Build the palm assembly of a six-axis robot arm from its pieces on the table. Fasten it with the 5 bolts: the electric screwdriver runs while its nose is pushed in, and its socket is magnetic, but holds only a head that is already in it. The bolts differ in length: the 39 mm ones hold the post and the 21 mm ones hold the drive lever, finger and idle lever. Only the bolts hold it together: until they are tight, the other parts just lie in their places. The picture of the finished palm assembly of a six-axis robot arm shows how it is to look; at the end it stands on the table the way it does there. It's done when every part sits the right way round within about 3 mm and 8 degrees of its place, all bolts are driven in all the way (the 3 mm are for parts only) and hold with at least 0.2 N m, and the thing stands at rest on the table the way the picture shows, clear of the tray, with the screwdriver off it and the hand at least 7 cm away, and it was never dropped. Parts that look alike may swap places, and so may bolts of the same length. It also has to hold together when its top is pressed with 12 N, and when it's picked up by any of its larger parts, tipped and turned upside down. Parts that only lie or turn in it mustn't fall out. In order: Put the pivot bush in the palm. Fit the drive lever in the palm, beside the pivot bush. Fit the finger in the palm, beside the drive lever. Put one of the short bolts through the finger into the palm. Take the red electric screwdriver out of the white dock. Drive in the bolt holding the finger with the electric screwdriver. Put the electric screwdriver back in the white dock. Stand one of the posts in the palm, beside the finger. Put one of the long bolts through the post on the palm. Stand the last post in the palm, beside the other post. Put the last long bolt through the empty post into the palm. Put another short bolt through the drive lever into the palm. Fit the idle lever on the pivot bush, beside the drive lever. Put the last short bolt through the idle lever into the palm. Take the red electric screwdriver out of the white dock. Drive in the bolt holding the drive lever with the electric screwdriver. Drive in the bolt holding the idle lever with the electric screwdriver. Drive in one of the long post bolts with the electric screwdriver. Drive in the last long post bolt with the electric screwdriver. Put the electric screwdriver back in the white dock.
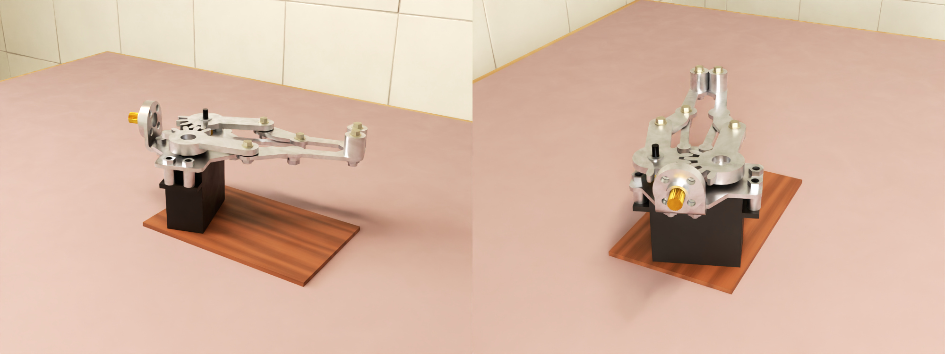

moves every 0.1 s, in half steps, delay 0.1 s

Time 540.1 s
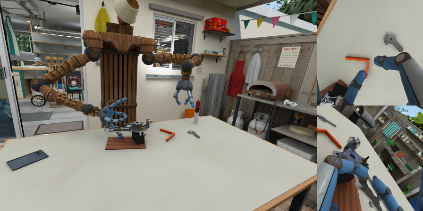C516 R451589490595508471471500404020t500480663i636500666m500520663r364500666e288553536 L552570544499600500593501536031t500525679i646500658m500475679r354500658e588484641

R498486509i506500495e500510515
R499494504r495500496e500500500
Rr497500497e502498491
Re502496491
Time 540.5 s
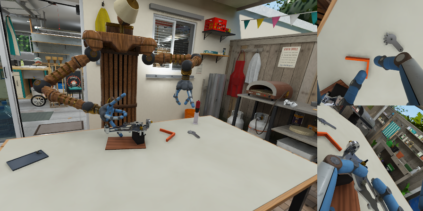C516 R450586492595508471471500404021t500479663i645500658m500520663r356500659e287556542 L552570544499600500593501536031t500525679i646500658m500475679r354500658e588484641

Re502498493
Re501498496
Re501498496
Re501498496
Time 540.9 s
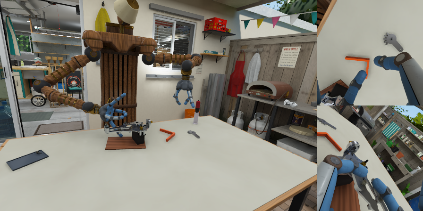C516 R450586492595508471471500404021t500479663i646500658m500520663r354500657e287556541 L552570544499600500593501536031t500525679i646500658m500475679r354500658e588485641

Re501500496
Re501500498
Re501498498
Re501498496
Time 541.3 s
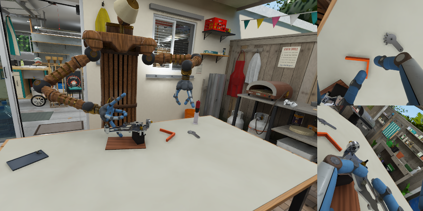C516 R450586492595508471471500404021t500479663i646500658m500520663r354500657e287556541 L552570544499600500593501536031t500525679i646500658m500475679r354500658e588485641

Re501500496
Re501500498
Re501498498
Re501498496
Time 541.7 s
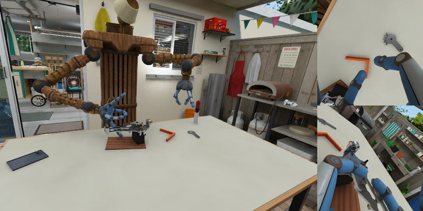C516 R450586492595508471471500404021t500479663i646500658m500520663r354500657e287556541 L552570544499600500593501536031t500525679i646500658m500475679r354500658e588484641

Re501500496
Re501500496
Re501500498
Re501498498
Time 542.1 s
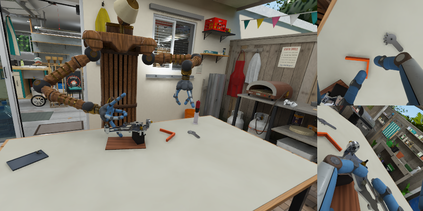C516 R450586492595508471471500404021t500479663i646500658m500520663r354500657e287556541 L552570544499600500593501536031t500525679i646500658m500475679r354500658e588485641

Re501498496
Re501500496
Re501500498
Re501498498
